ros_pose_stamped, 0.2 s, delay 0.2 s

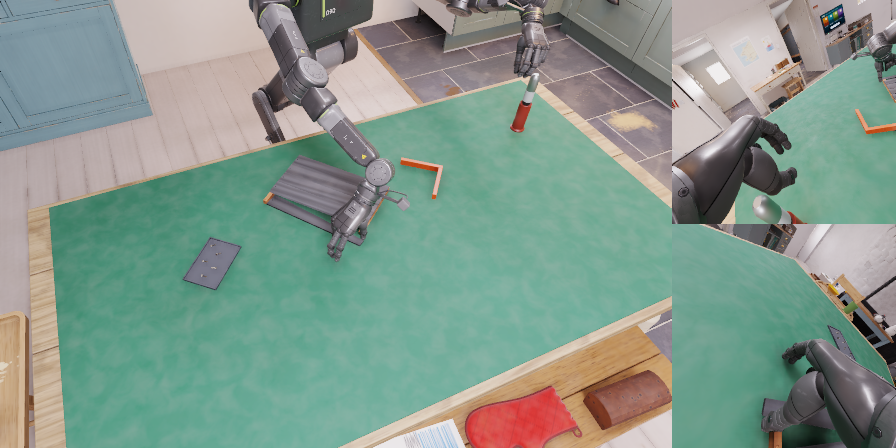R 621 -388 776, 1 -7 -100, 10 -99 7, 92, tips 15 -7 124, 23 99 125, 7 99 125, -10 40 66, -21 39 59. L 545 322 1001, 15 -33 -93, -83 47 -30, 28, tips 15 -26 124, 23 -68 125, 6 -68 125, -10 -40 66, -21 -39 60. Base. Camera 1240 -917 1826, -51 40 -76, 61 79 1
right_pose: {position: {x: 0.6210, y: -0.3876, z: 0.7761}, orientation: {x: 0.998, y: 0.050, z: 0.002, w: 0.034}}
right_gripper: {position: 0.0916}
right_thumb: {thumb_x: 0.0145, thumb_y: -0.0073, thumb_z: 0.1241}
right_index: {index_x: 0.0235, index_y: 0.0994, index_z: 0.1253}
right_middle: {middle_x: 0.0067, middle_y: 0.0992, middle_z: 0.1254}
right_ring: {ring_x: -0.0096, ring_y: 0.0399, ring_z: 0.0661}
right_little: {little_x: -0.0208, little_y: 0.0393, little_z: 0.0592}
left_pose: {position: {x: 0.5448, y: 0.3217, z: 1.0007}, orientation: {x: 0.478, y: -0.858, z: 0.186, w: 0.015}}
left_gripper: {position: 0.0275}
left_thumb: {thumb_x: 0.0148, thumb_y: -0.0257, thumb_z: 0.1238}
left_index: {index_x: 0.0235, index_y: -0.0679, index_z: 0.1251}
left_middle: {middle_x: 0.0063, middle_y: -0.0685, middle_z: 0.1252}
left_ring: {ring_x: -0.0099, ring_y: -0.0401, ring_z: 0.0659}
left_little: {little_x: -0.0211, little_y: -0.0392, little_z: 0.0596}
base: {forward: 0.0000, left: 0.0000, turn_left: 0.000}

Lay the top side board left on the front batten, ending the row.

right_pose: {position: {x: 0.6095, y: -0.4046, z: 0.7760}, orientation: {x: 0.998, y: 0.050, z: 0.002, w: 0.035}}
right_gripper: {position: 0.0891}
right_thumb: {thumb_x: 0.0157, thumb_y: -0.0043, thumb_z: 0.1250}
right_index: {index_x: 0.0234, index_y: 0.0993, index_z: 0.1253}
right_middle: {middle_x: 0.0066, middle_y: 0.0994, middle_z: 0.1254}
right_ring: {ring_x: -0.0097, ring_y: 0.0400, ring_z: 0.0661}
right_little: {little_x: -0.0207, little_y: 0.0393, little_z: 0.0592}
left_pose: {position: {x: 0.5452, y: 0.3214, z: 1.0012}, orientation: {x: 0.478, y: -0.858, z: 0.186, w: 0.015}}
left_thumb: {thumb_x: 0.0147, thumb_y: -0.0262, thumb_z: 0.1242}
left_middle: {middle_x: 0.0062, middle_y: -0.0678, middle_z: 0.1251}
left_ring: {ring_x: -0.0099, ring_y: -0.0402, ring_z: 0.0658}
left_little: {little_x: -0.0207, little_y: -0.0392, little_z: 0.0591}
base: {forward: -0.0001, left: 0.0000, turn_left: 0.000}
